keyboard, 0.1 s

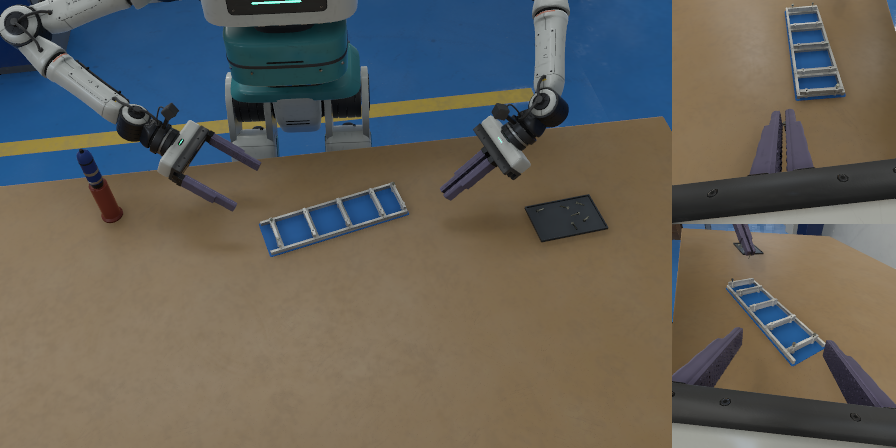R -250 1067 958, 85 42 -32, -35 0 -94, 109. L 185 1088 938, -72 66 -23, -36 -6 93, 6. Base. Camera 1920, -4 78 62, 100 5 0

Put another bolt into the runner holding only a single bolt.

L> a20 r1 w4 k3 j5 x6
